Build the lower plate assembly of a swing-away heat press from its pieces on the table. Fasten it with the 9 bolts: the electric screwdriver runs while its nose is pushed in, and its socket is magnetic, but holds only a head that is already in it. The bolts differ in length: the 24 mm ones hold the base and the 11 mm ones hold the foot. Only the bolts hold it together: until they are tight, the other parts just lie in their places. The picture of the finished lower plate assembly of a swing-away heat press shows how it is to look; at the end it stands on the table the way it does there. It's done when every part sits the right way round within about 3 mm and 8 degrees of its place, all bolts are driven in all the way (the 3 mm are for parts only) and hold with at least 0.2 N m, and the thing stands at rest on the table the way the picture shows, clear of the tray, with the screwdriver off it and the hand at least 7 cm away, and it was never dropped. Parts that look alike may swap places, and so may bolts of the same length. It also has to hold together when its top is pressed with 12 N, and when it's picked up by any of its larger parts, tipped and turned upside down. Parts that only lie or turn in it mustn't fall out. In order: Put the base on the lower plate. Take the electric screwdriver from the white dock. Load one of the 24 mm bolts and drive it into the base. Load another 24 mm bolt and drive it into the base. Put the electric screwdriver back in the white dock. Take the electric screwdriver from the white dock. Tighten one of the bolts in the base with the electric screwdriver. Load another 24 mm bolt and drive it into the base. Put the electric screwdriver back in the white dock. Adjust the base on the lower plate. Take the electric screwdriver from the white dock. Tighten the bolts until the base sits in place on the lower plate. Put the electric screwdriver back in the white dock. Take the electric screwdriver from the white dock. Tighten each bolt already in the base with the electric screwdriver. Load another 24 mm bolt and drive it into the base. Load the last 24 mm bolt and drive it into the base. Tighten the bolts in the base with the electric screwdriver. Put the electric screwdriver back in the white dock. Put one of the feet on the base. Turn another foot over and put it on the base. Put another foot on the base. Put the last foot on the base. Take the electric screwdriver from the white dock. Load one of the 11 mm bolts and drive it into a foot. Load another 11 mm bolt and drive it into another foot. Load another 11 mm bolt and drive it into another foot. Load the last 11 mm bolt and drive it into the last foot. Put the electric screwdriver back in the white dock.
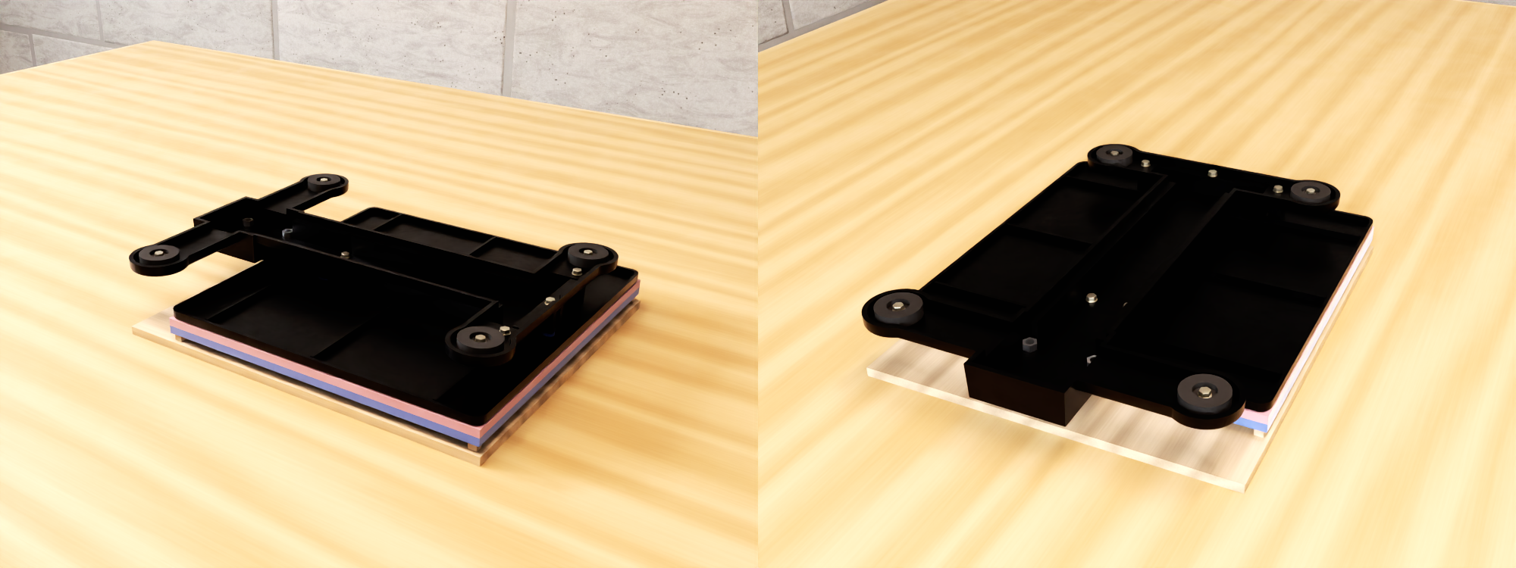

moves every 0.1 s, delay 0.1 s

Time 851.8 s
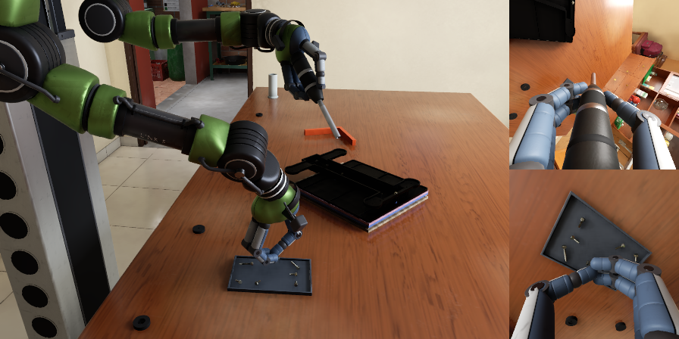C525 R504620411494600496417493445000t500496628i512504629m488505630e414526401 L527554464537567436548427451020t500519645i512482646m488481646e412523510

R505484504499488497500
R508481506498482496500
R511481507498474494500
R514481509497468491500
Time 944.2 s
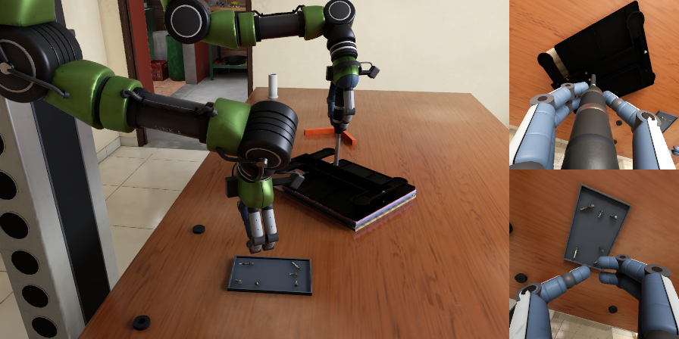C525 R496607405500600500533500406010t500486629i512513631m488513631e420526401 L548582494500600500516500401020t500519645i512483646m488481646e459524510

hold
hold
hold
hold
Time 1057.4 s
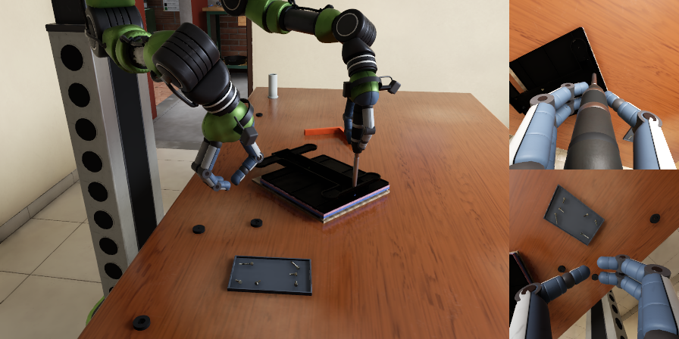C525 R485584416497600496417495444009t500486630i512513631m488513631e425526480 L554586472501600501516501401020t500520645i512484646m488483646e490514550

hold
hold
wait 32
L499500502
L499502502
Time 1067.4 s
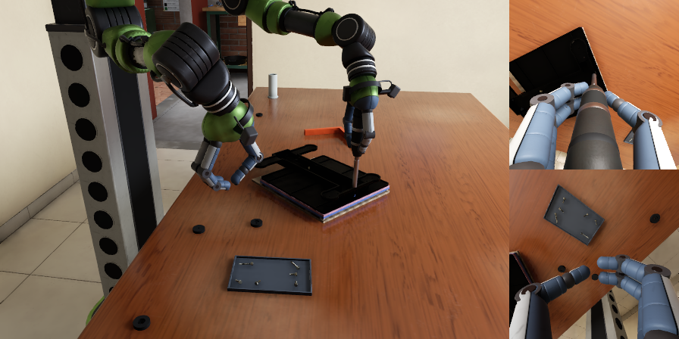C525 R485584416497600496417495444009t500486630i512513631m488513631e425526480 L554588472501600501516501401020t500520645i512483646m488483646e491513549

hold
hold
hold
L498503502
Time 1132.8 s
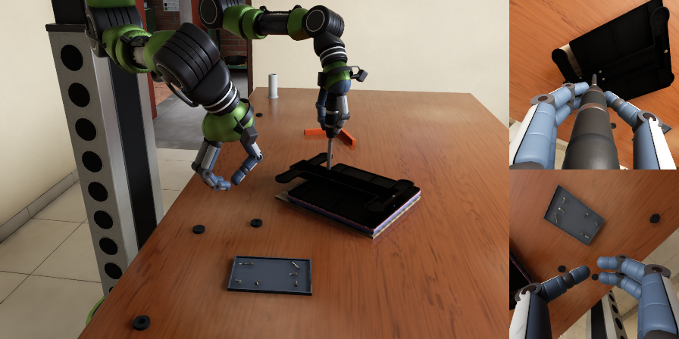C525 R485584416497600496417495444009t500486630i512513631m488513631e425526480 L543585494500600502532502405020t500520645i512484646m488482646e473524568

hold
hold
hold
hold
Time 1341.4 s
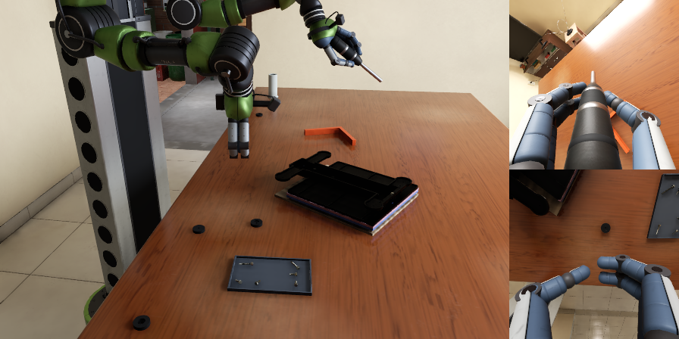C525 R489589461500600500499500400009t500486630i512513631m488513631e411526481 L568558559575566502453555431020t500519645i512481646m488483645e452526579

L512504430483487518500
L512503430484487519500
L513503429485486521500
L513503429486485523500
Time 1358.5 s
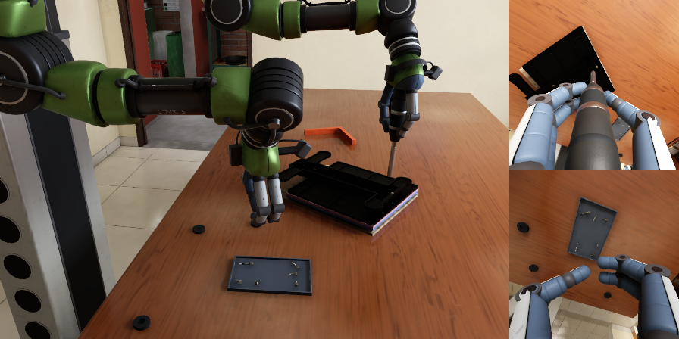C525 R498593404500600500532500405009t500486630i512513631m488513631e418529397 L572577465497600499523500403020t500519645i512481645m488483645e484516497

hold
hold
hold
hold
hold
hold
hold
hold
hold
hold
hold
hold
hold
hold
Li500525489
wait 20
Lt500468484
hold
hold
hold
hold
hold
hold
hold
hold
hold
hold
hold
hold
hold
hold
hold
hold
hold
hold
hold
L500500500
L501503499
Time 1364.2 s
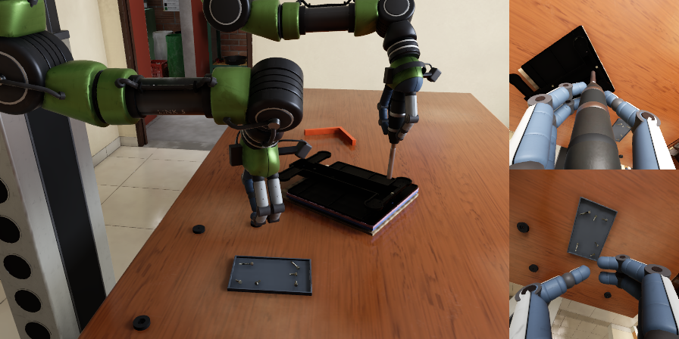C525 R498593404500600500532500405009t500486630i512513631m488513631e418529397 L572578465497600499523500403020t500519645i512481646m488483645e484516497

L503507497e507499498
L504511496
L504513496
L503513496
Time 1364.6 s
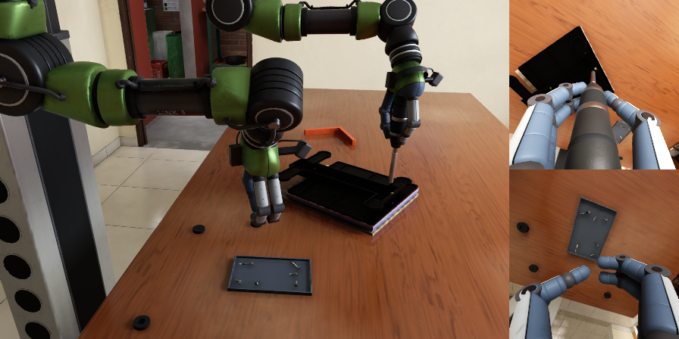C525 R498593404500600500533500405009t500486630i512513631m488513631e418530397 L573581464497600499523500403020t500519645i512481646m488483645e485516497

L502511497
L501508498
L500504500
hold
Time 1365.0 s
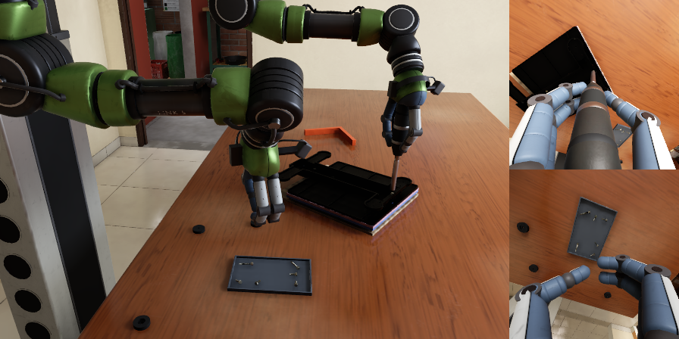C525 R498593404500600500533500405009t500486630i512513631m488513631e418530397 L574584463497600499523500403020t500519645i512481646m488483645e487515496

hold
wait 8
L499499500
L499501500
L499503500
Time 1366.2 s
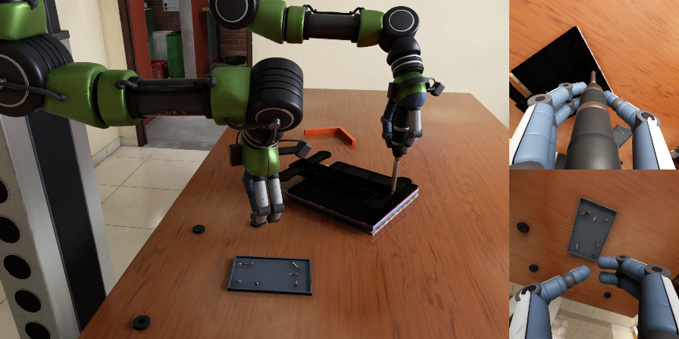C525 R498593404500600500532500405009t500486630i512513631m488513631e418530397 L574585463497600499523500403020t500519645i512481646m488483645e487515496

L499505500
L499506500
L499506500
L498507500
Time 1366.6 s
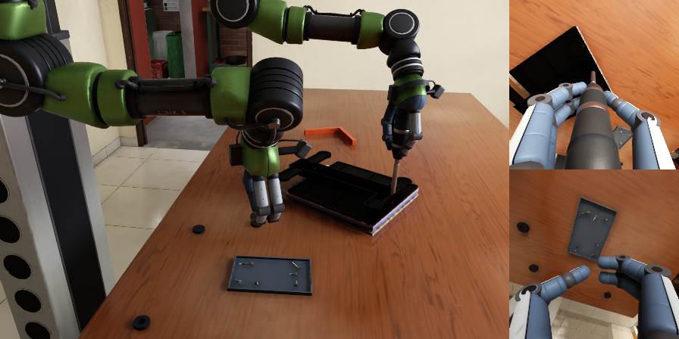C525 R498593404500600500532500405009t500486630i512513631m488513631e418530397 L574586463497600499524499403020t500519645i512481645m488483645e488514496

L498505500
L498503500
hold
L497503501
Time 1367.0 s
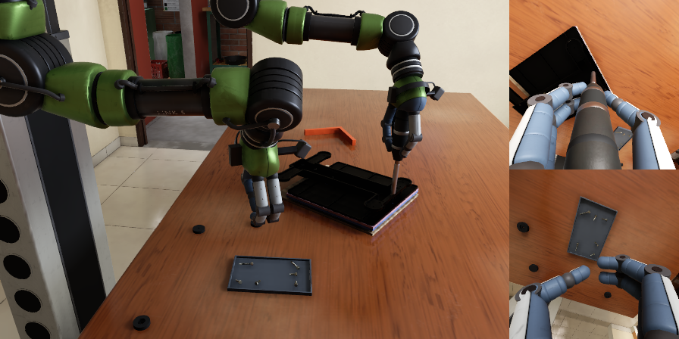C525 R498593404500600500532500405009t500486630i512513631m488513631e418530397 L574587463497600499523499403020t500519645i512481645m488484645e488514496

hold
L498504501
hold
L498503501
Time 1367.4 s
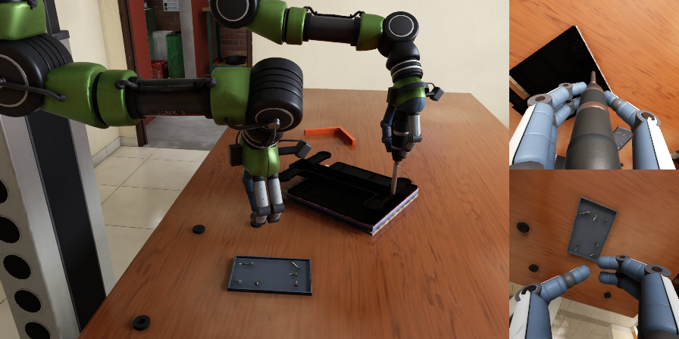C525 R498593404500600500532500405009t500486630i512513631m488513631e418530397 L574587463497600499523499403020t500519645i512481645m488484645e488514496

L498503501
hold
hold
hold
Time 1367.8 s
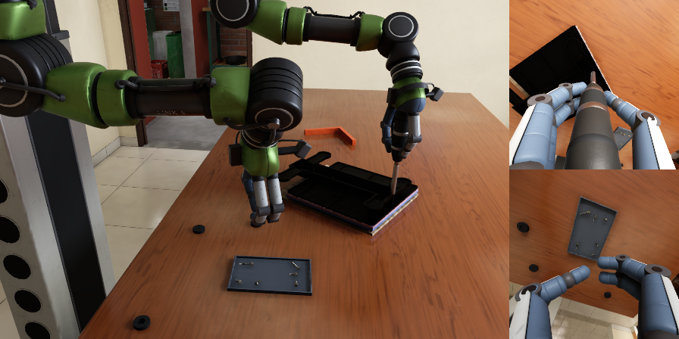C525 R498593404500600500532500405009t500486630i512513631m488513631e418530397 L574587463498600499523499403020t500519645i512481645m488484645e488514496

hold
hold
hold
hold
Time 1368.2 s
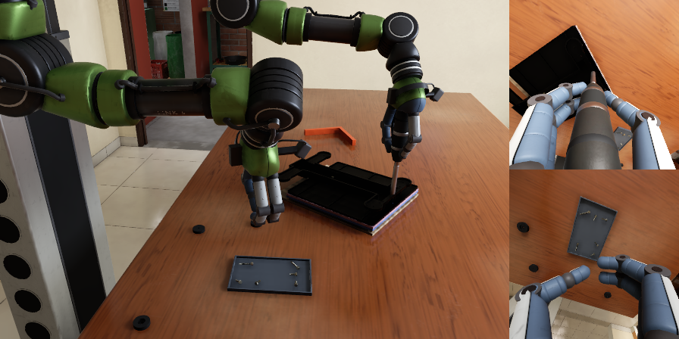C525 R498593404500600500532500405009t500486630i512513631m488513631e418530397 L574587463497600499523499403020t500519645i512481645m488484645e488514496

hold
hold
hold
hold
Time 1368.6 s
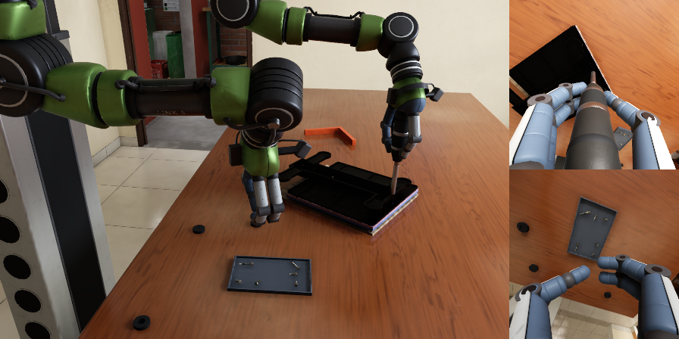C525 R498593404500600500532500405009t500486630i512513631m488513631e418530397 L574587463497600499523499403020t500519645i512481645m488484645e488514496

hold
hold
L498503501
L498504501
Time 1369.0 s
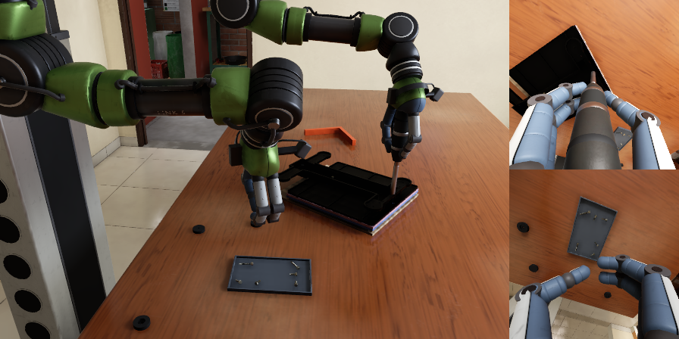C525 R498593404500600500532500405009t500486630i512513631m488513631e418530397 L574588463497600499523499403020t500519645i512481645m488484645e488514496

hold
hold
hold
hold
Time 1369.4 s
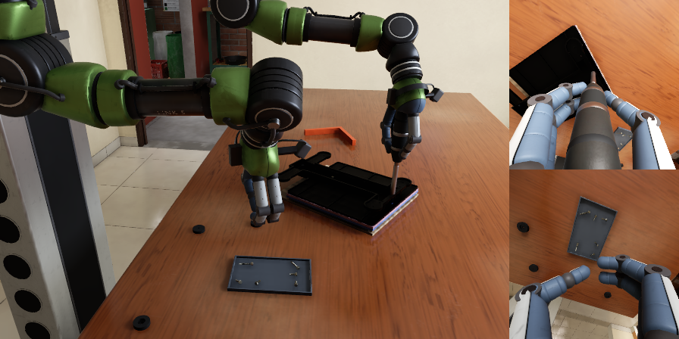C525 R498593404500600500532500405009t500486630i512513631m488513631e418530397 L574588463498600499523499403020t500519645i512481645m488484645e488514496

L498503500
hold
hold
L498503501
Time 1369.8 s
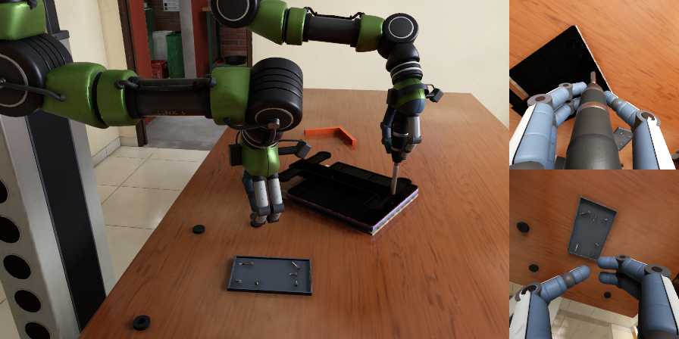C525 R498593404500600500532500405009t500486630i512513631m488513631e418530397 L574588463497600499524499403020t500519645i512481645m488484645e488514496

Lm500523489
hold
hold
hold
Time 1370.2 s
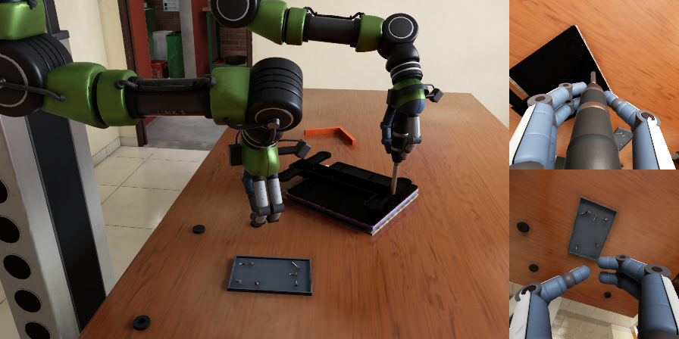C525 R498593404500600500532500405009t500486630i512513631m488513631e418530397 L574588463497600499524499403020t500519645i512481645m488484645e488514496

hold
hold
hold
hold
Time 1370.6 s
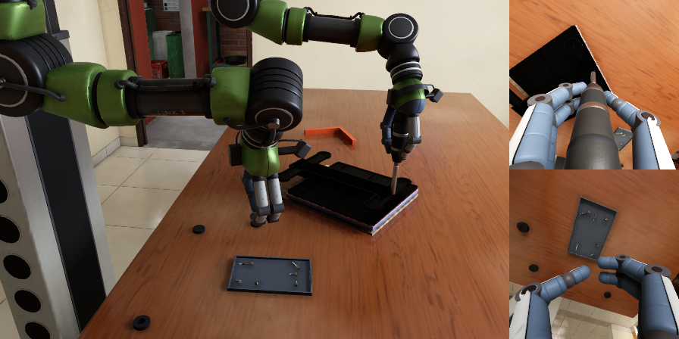C525 R498593404500600500532500405009t500486630i512513631m488513631e418530397 L574588463497600499523499403020t500519645i512481645m488484645e488514496

L498502500
L498500500
L499496500
L498491501
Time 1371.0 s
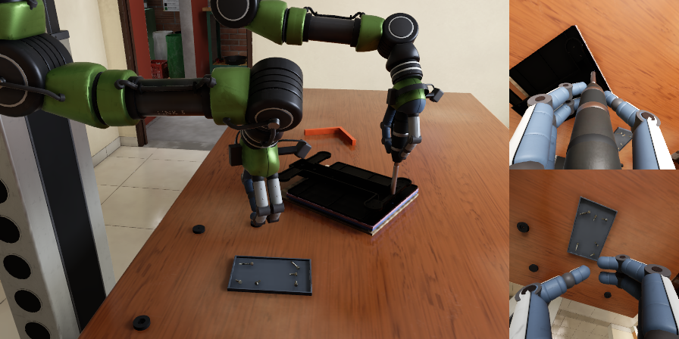C525 R498593404500600500532500405009t500486630i512513631m488513631e418530397 L574587463497600499523499403020t500519645i512481645m488484645e488514496

L496485503
L492480505
L483478513t500468483
L472483520
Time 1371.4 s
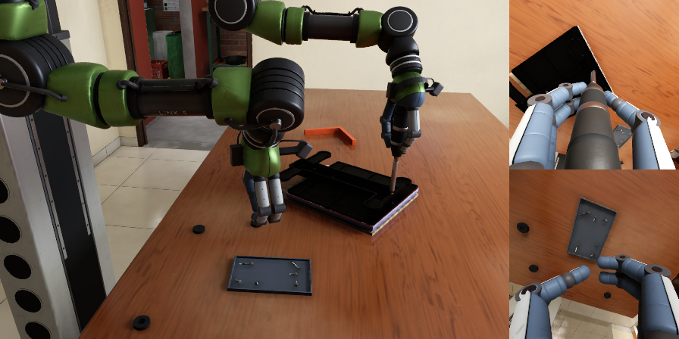C525 R498593404500600500532500405009t500486630i512513631m488513631e418530397 L572583464497600499523499403020t500519645i512481645m488484645e484517497

L464489527
L458493532
L455496534
L454498535
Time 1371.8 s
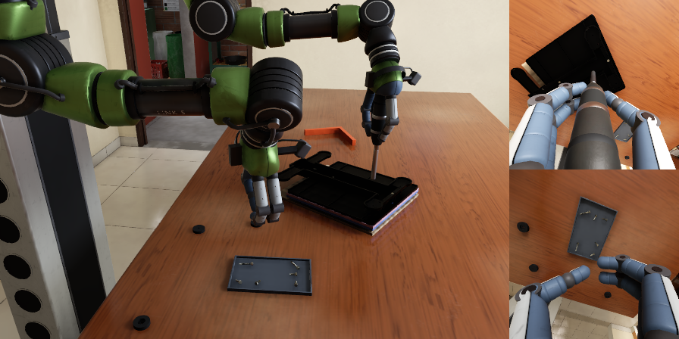C525 R498593404500600500532500405009t500486630i512513631m488513631e418530397 L561580473498600499524499403020t500519645i512481645m488484645e472523501

L455498534
L457498532
L464498527
L473499520
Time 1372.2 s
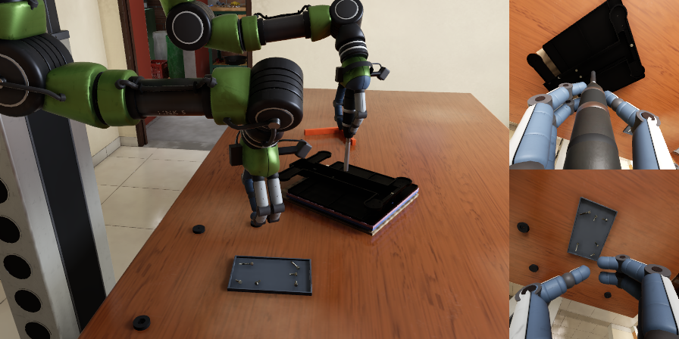C525 R498593404500600500532500405009t500486630i512513631m488513631e418530397 L547580483498600499524499403020t500519645i512481645m488484645e458528505

L483499512
hold
hold
hold
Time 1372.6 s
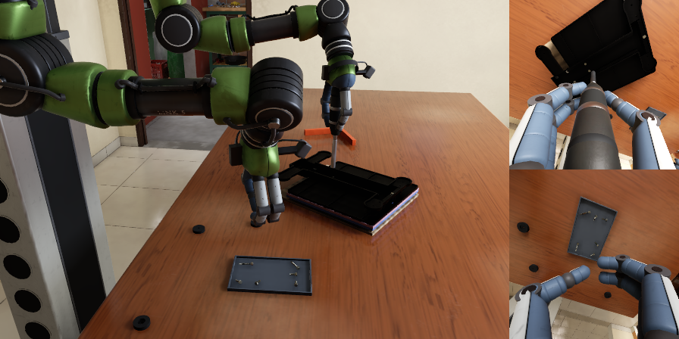C525 R498593404500600500532500405009t500486630i512513631m488513631e418530397 L543580486497600499523499403020t500519645i512481645m488484645e454528505

hold
hold
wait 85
L498500502
L496503503
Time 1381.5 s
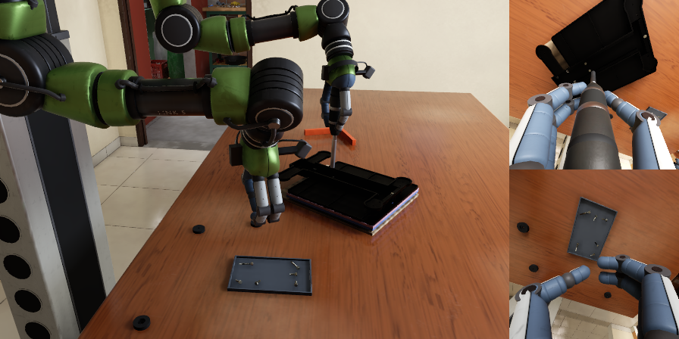C525 R498593404500600500532500405009t500486630i512513631m488513631e418530397 L543580486497600499523499403020t500519645i512481645m488484645e454528505

L494506505
L493509506
L494510506
L495510504
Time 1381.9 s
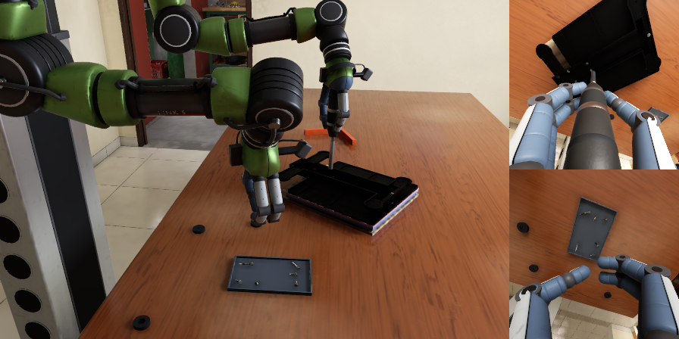C525 R498593404500600500532500405009t500486630i512513631m488513631e418530397 L542583488497600499523499403020t500519645i512481645m488484645e453529505

L496510502
L497510501
L498508500
L499506500
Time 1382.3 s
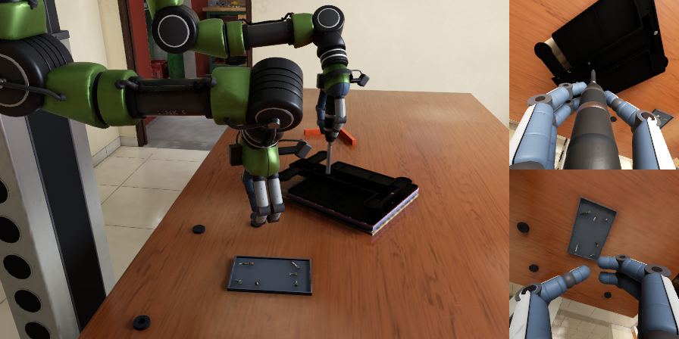C525 R498593404500600500532500405009t500486630i512513631m488513631e418530397 L541586489497600499523499403020t500519645i512481645m488484645e452529505

L499503500
hold
hold
hold
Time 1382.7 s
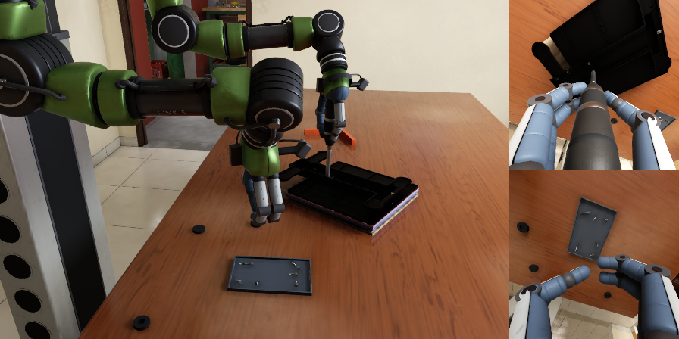C525 R498593404500600500532500405009t500486630i512513631m488513631e418530397 L541588489497600499523499403020t500519645i512481645m488484645e452529505

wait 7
L499499500
L499501500
L499503500
L499505500
L499505500
L499506500
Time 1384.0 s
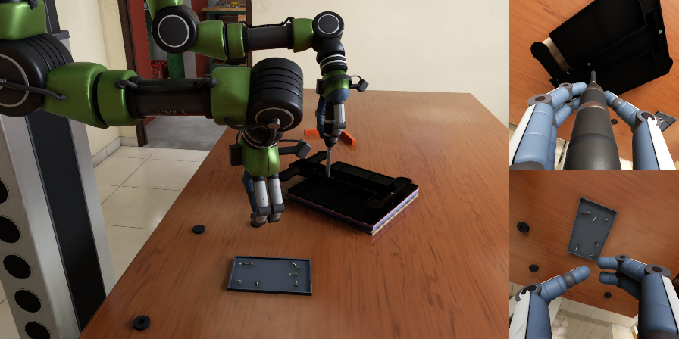C525 R498593404500600500532500405009t500486630i512513631m488513631e418530397 L541589489497600499523499403020t500519645i512481645m488484645e452529505

L498505500
L498506500
hold
L498503500
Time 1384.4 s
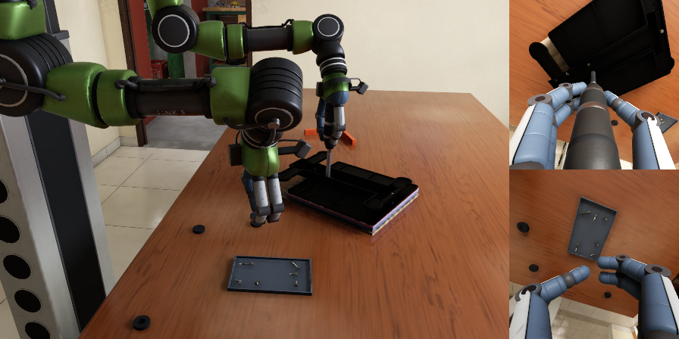C525 R498593404500600500532500405009t500486630i512513631m488513631e418530397 L541590489498600499523499403020t500519645i512481645m488484645e452529505

hold
L498502500
L498503500
hold
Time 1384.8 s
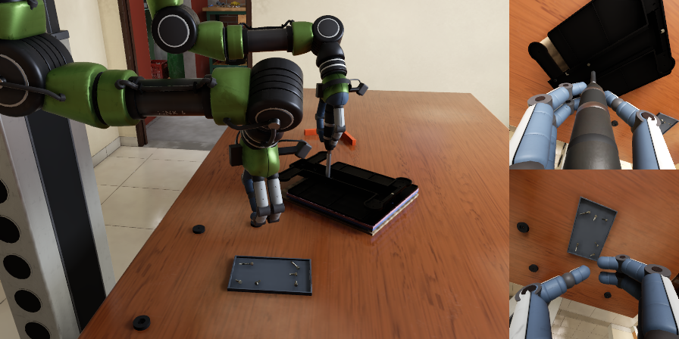C525 R498593404500600500532500405009t500486630i512513631m488513631e418530397 L541591488497600499523499403020t500519645i512481645m488484645e452529505

hold
L498503500
hold
hold
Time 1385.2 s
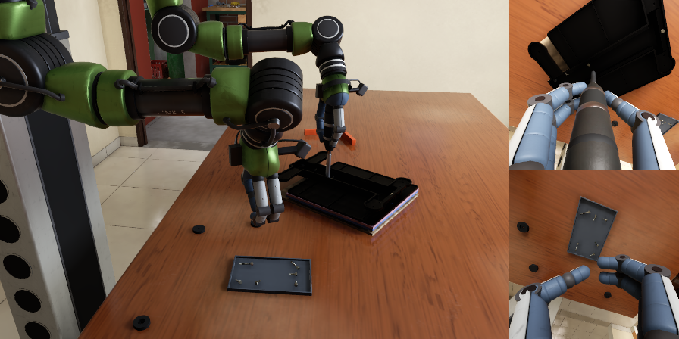C525 R498593404500600500532500405009t500486630i512513631m488513631e418530397 L541591488498600499523499403020t500519645i512481645m488484645e452529505

hold
hold
hold
hold
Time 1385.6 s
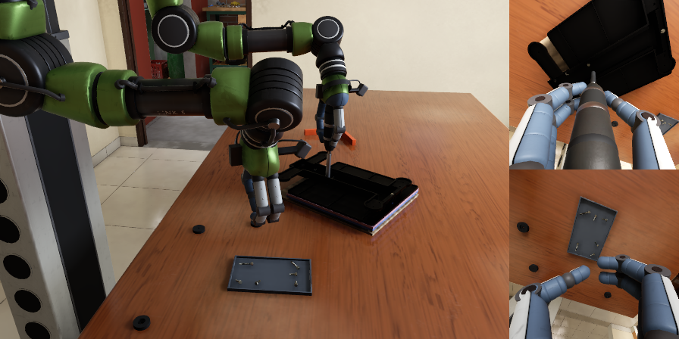C525 R498593404500600500532500405009t500486630i512513631m488513631e418530397 L541591488498600499523499403020t500519645i512481645m488484645e452529505

hold
hold
Lm500522490
hold
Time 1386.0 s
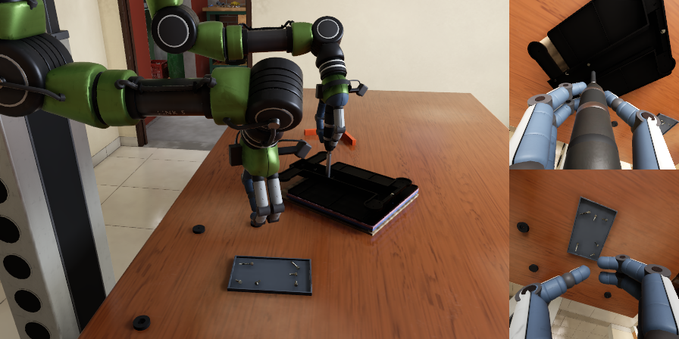C525 R498593404500600500532500405009t500486630i512513631m488513631e418530397 L541591488498600499524499403020t500519645i512481645m488484645e452529505

hold
hold
hold
hold
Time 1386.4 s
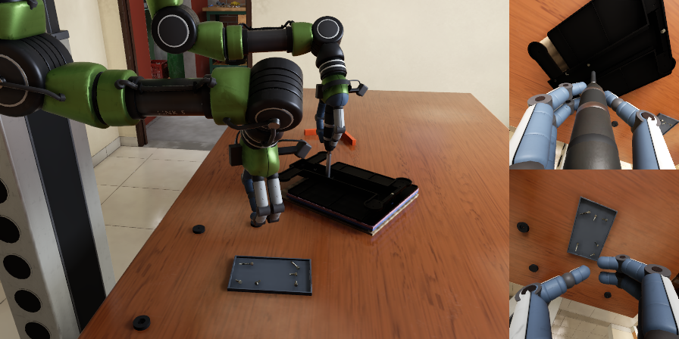C525 R498593404500600500532500405009t500486630i512513631m488513631e418530397 L541591488498600499524499403020t500519645i512481645m488484645e452529505

L498503500
hold
L498504500
hold
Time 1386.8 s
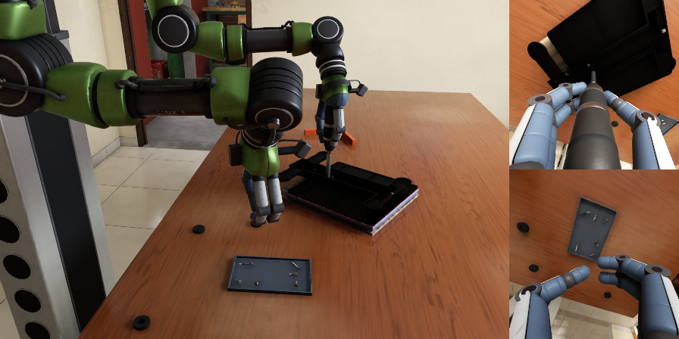C525 R498593404500600500532500405009t500486630i512513631m488513631e418530397 L541591488498600499524499403020t500519645i512481645m488484645e452529505

hold
hold
hold
hold
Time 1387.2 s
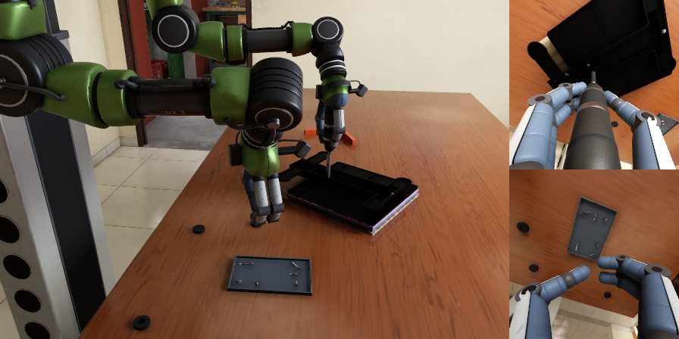C525 R498593404500600500532500405009t500486630i512513631m488513631e418530397 L541592488498600499524499403020t500519645i512481645m488484645e452529505

hold
hold
hold
hold
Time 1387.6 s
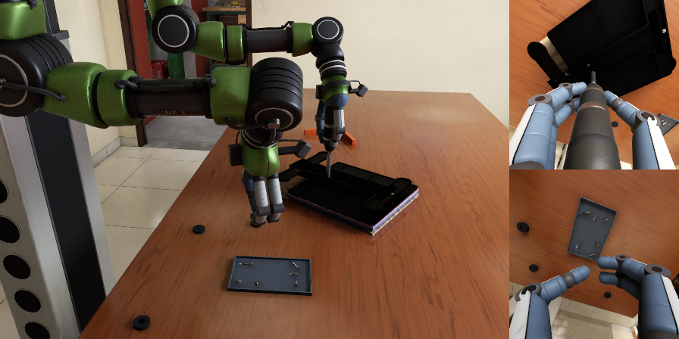C525 R498593404500600500532500405009t500486630i512513631m488513631e418530397 L541592488498600499524499403020t500519645i512481645m488484645e452529505

hold
hold
hold
hold
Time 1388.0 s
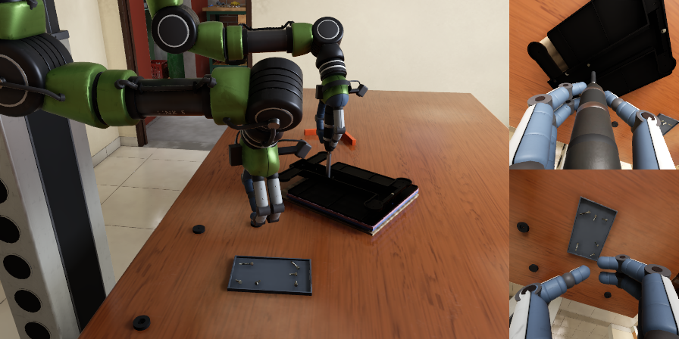C525 R498593404500600500532500405009t500486630i512513631m488513631e418530397 L541592488498600499523499403020t500519645i512481645m488484645e452529505

hold
hold
hold
hold
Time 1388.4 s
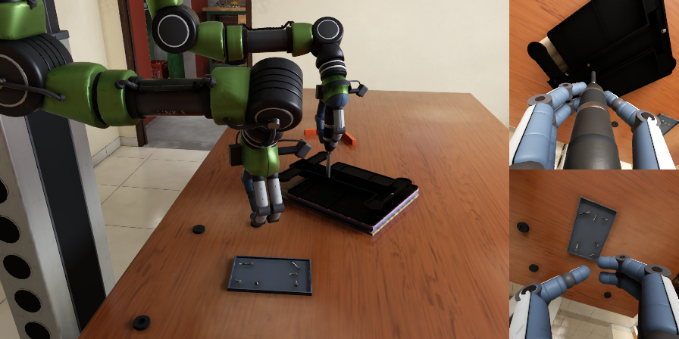C525 R498593404500600500532500405009t500486630i512513631m488513631e418530397 L541592488498600499523499403020t500519645i512481645m488484645e452529505

hold
hold
hold
hold
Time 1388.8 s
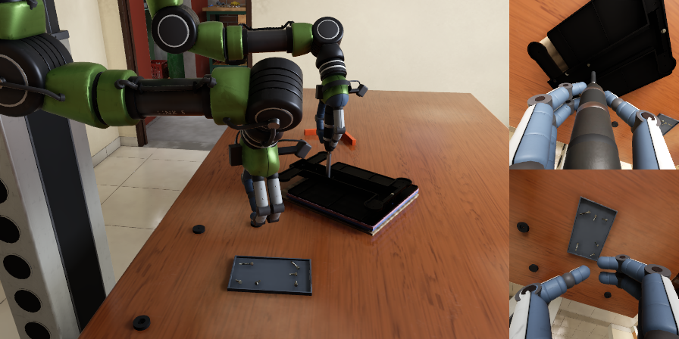C525 R498593404500600500532500405009t500486630i512513631m488513631e418530397 L541592488498600499523499403020t500519645i512481645m488484645e452529505

hold
hold
L498501500
L498499500
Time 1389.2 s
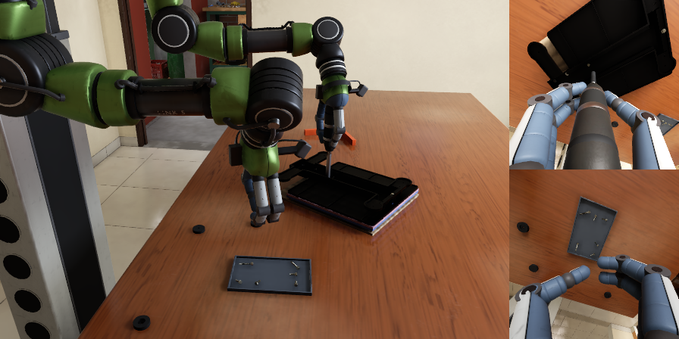C525 R498593404500600500532500405009t500486630i512513631m488513631e418530397 L541592488498600499523499403020t500519645i512481645m488484645e452529505

L498494500
L498489500
L499481501
L502472502
